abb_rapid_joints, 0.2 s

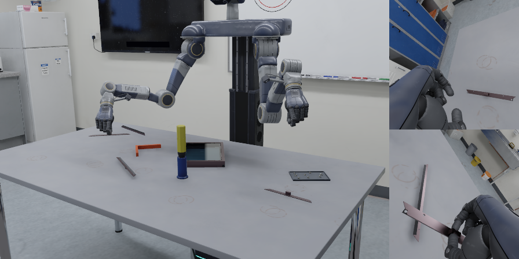R joints 31 38 -2 62 38 -83 -66, 572 -350 122, 5 4 -100, 79 61 6, 0, tips 18 35 106, 19 54 108, 6 43 70, -10 41 62, -21 40 56. L joints 37 28 8 106 3 -97 -10, 422 488 241, 0 1 -100, -82 -57 0, 13, tips 18 -27 106, 17 -67 108, 6 -44 74, -10 -40 66, -21 -39 60. Torso joints 641. Base. Camera 1801 1063 602, -78 -58 -24, -59 81 -2
T_ROB_R: MoveAbsJ [30.8,37.5,-1.6,62.5,38.1,-82.9,-65.8], vmax, fine, tool0;
T_ROB_R: g_MoveTo 0.0;
T_ROB_R: Set_thumb [17.5,34.5,106.3];
T_ROB_R: Set_index [19.0,53.9,108.1];
T_ROB_R: Set_middle [6.3,43.3,69.6];
T_ROB_R: Set_ring [-9.9,40.7,61.8];
T_ROB_R: Set_little [-21.2,39.8,56.0];
T_ROB_L: MoveAbsJ [37.0,28.4,8.3,105.6,2.6,-97.0,-9.7], vmax, fine, tool0;
T_ROB_L: g_MoveTo 13.0;
T_ROB_L: Set_thumb [17.6,-27.2,106.3];
T_ROB_L: Set_index [17.2,-66.8,108.1];
T_ROB_L: Set_middle [6.2,-43.7,73.9];
T_ROB_L: Set_ring [-9.8,-40.1,65.8];
T_ROB_L: Set_little [-21.3,-39.1,59.5];
Set_torso [640.6];
Set_base [0.0,0.0,0.0];

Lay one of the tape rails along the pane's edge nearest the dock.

T_ROB_R: MoveAbsJ [28.6,32.7,-2.2,69.1,37.4,-82.7,-62.4], vmax, fine, tool0;
T_ROB_R: Set_thumb [18.3,37.2,105.6];
T_ROB_R: Set_index [19.7,51.6,107.1];
T_ROB_R: Set_middle [6.2,43.2,70.3];
T_ROB_R: Set_ring [-10.0,40.8,62.4];
T_ROB_R: Set_little [-20.9,39.7,56.7];
T_ROB_L: g_MoveTo 13.2;
T_ROB_L: Set_thumb [17.5,-27.0,106.4];
T_ROB_L: Set_middle [6.1,-43.7,74.1];
T_ROB_L: Set_ring [-9.8,-40.1,65.9];
T_ROB_L: Set_little [-21.3,-39.1,59.7];
Set_base [0.0,-0.2,0.0];
